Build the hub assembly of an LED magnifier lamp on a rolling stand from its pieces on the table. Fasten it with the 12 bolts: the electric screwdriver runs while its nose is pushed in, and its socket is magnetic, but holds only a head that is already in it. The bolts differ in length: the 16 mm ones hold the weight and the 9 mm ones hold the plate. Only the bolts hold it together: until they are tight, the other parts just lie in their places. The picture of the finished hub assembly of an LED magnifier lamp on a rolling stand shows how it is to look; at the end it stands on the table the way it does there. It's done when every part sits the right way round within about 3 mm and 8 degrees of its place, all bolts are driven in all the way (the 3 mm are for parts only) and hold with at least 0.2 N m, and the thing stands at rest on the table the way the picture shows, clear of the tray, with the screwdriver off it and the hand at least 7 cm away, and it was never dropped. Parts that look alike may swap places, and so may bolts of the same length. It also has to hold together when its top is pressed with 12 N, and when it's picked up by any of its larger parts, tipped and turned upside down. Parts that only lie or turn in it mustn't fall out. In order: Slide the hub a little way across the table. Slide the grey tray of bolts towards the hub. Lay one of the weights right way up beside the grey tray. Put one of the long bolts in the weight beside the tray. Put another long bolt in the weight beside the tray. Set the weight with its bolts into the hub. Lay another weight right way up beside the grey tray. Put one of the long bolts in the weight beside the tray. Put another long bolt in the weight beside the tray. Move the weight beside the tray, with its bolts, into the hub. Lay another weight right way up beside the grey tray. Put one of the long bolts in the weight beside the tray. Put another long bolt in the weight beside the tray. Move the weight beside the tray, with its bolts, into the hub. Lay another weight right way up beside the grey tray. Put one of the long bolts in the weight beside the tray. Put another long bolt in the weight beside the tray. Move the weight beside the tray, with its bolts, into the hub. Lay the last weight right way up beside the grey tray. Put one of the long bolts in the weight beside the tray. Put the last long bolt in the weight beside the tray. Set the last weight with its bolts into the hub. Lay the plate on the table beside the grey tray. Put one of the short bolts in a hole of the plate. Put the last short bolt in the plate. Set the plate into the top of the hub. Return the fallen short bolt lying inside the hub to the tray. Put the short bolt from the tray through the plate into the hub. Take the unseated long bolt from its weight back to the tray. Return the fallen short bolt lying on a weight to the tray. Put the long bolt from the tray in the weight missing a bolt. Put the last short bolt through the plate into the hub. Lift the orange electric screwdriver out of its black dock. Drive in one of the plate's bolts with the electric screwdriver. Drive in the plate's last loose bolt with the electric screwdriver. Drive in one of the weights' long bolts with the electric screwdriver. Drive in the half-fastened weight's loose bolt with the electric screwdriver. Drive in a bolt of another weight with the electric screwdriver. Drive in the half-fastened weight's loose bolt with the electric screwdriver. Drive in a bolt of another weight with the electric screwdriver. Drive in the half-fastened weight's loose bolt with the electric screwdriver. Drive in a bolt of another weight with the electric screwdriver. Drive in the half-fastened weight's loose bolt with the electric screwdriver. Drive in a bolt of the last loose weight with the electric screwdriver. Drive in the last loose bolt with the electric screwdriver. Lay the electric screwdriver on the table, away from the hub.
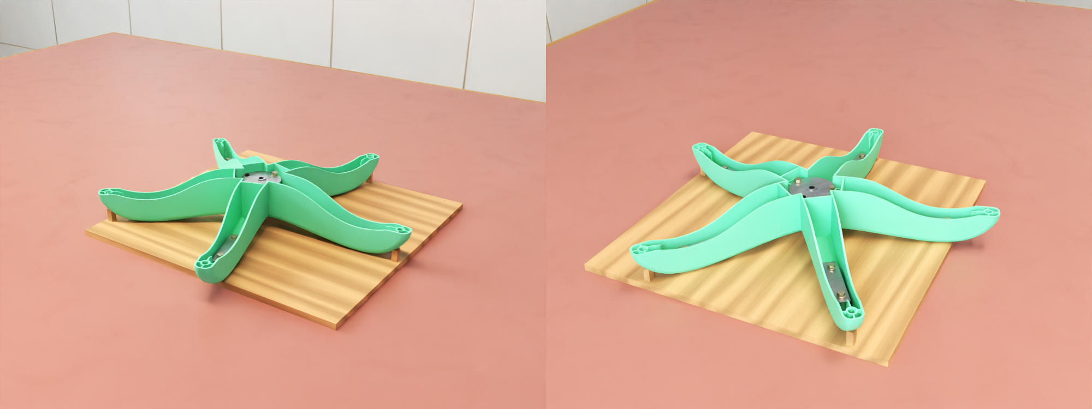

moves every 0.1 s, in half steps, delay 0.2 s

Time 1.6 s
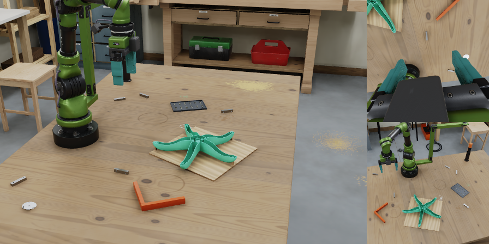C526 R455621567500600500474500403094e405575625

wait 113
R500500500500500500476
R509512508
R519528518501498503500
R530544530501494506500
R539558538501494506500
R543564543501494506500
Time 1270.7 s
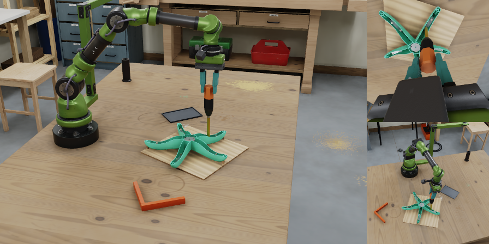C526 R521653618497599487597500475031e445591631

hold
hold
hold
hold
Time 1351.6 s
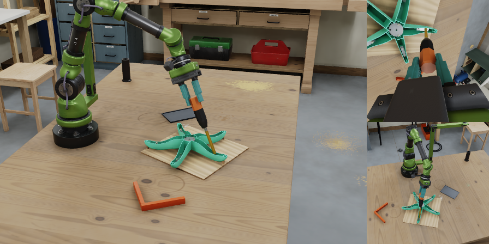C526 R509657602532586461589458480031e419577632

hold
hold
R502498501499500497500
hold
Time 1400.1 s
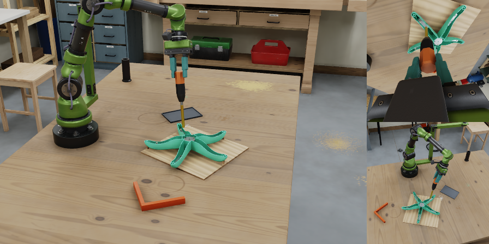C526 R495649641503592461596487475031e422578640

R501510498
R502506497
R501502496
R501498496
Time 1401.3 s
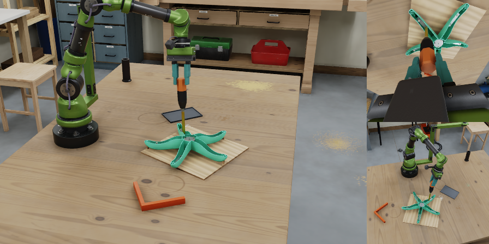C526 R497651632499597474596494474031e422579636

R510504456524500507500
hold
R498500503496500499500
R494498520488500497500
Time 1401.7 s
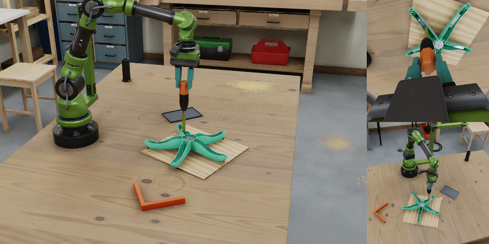C526 R500651623494600494596504474031e426580631

R494498523485500497500
R496498517
R498500506496500499500
hold
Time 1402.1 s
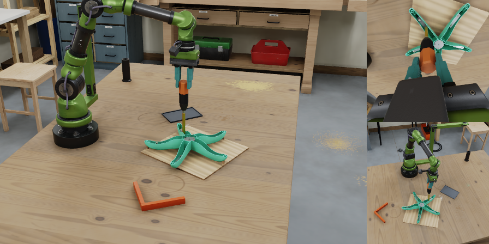C526 R499651626496599486596500474031e424579633

R499502502
R500504500
hold
hold
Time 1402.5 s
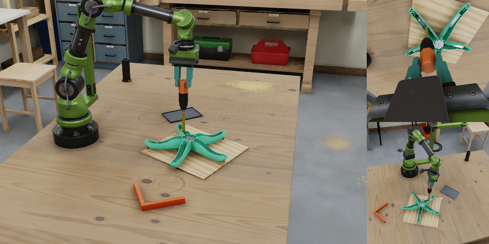C526 R498651627496599486596500474031e424579633

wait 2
R499502502
R497494508496500499500
R497486519491500499500
R496482531486500496500
R495486540482500495500
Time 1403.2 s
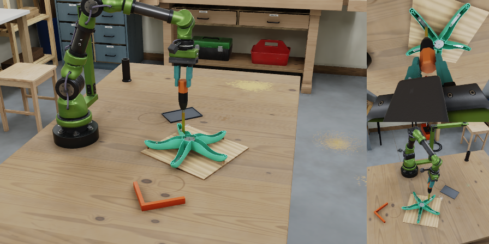C526 R498651628496599483596499474031e424579634

R493490543479500496500
R493490543480500494500
R494492542482498495500
R494494537483500496500
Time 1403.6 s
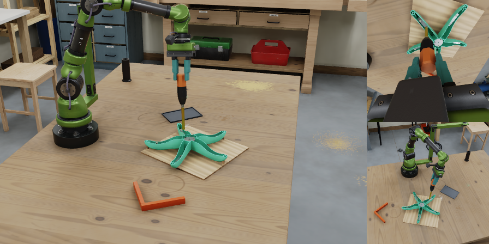C526 R497648637500595470596492474031e422578637

R495496526489500498500
R498496511496500499500
hold
hold
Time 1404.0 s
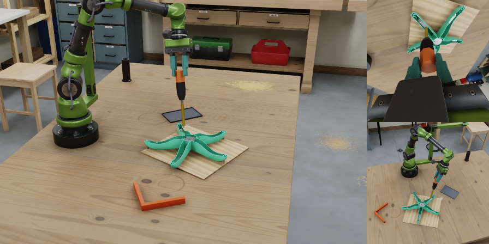C526 R495647643503592460596487476031e422579641

hold
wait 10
R499502497
R499510487
R499516480
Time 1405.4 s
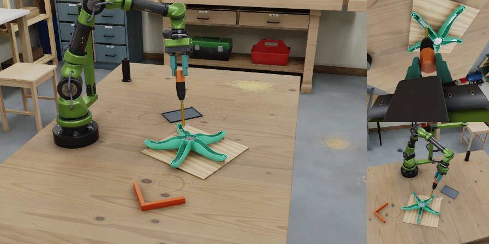C526 R495647643503592460596487476031e422579641

R500518486
R499518494
R499514497
R501508498
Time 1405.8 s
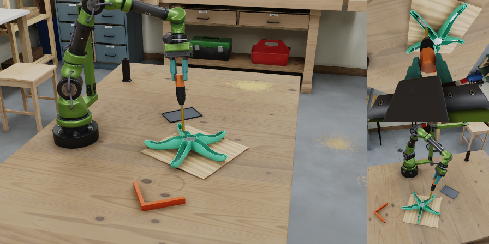C526 R495651640503592460596487476031e422579640

R502502497
R501500496
R501500496
R501498491503500499500
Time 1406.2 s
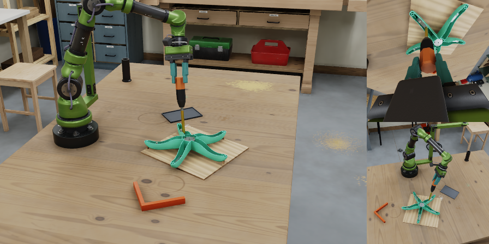C526 R496653639503592460596487476031e423579640

R504496479511500502500
R508494467517500504500
R508494462521500504500
R508496462521500504500
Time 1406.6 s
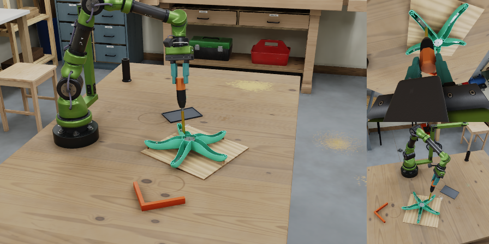C526 R496652636501594466596490475031e422579639

R509498465518500505500
R510500463520500506500
R510502456523500506500
R508504462521500504500
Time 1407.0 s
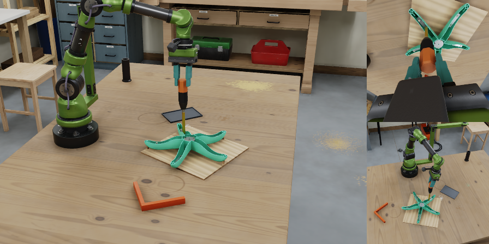C526 R499651627496599485597499474031e424579633

R502502489506500502500
R496500514491500499500
R493498524485500497500
R496498521488500497500
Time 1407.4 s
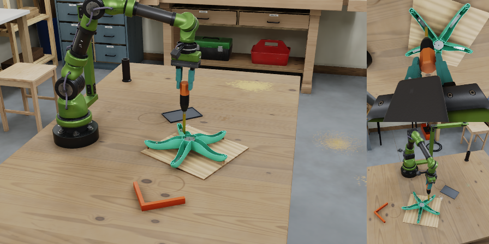C526 R499651624495600491596503474031e425580631

R497498512
hold
R500498500
R500502500
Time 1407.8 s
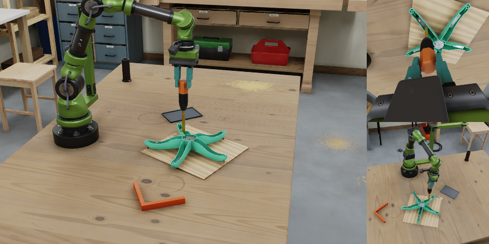C526 R498651627496599486596500474031e424579633

hold
hold
hold
hold
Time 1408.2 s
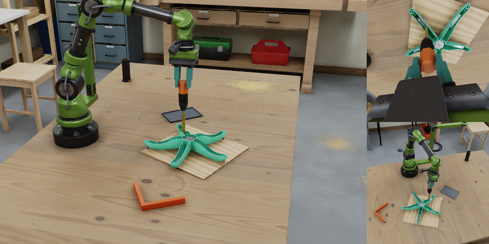C526 R498652627496599486596500474031e424579633

hold
hold
R500502500
R500504500
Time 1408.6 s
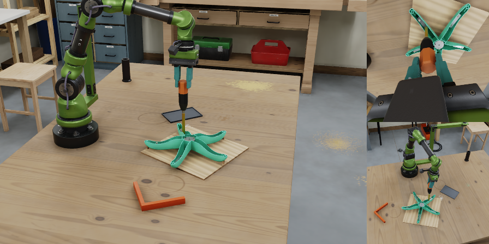C526 R498652627496599486596500474031e424579633

R501508498
R501510498
R500510500
R500510500
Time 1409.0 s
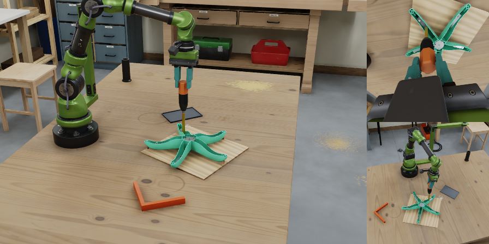C526 R498652627496599486596500474031e424579633

R500510500
hold
hold
hold
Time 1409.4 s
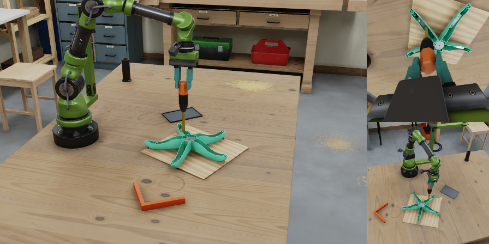C526 R498653627496599486596500474031e424579633

hold
R500508500
hold
R500510500
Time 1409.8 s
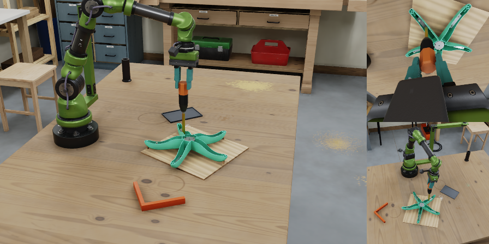C526 R498653627496599486596500474031e424579633

hold
hold
hold
hold
